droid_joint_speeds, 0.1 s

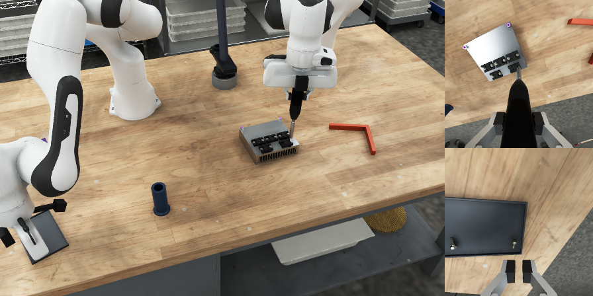R joints -14 40 -19 107 33 35 11, 607 -691 56, 11 6 -99, 91 40 13, 9. L joints 16 -5 21 143 1 38 16, 445 75 224, 8 -3 -100, 34 94 0, 34. Camera 1307 -427 917, -70 22 -68, 30 95 0

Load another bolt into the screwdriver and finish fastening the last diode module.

[-0.07, 0.08, 0.05, -0.05, 0.01, -0.03, -0.12, 0.88, 0.00, 0.00, 0.00, 0.00, 0.00, 0.00, 0.00, 1.00]
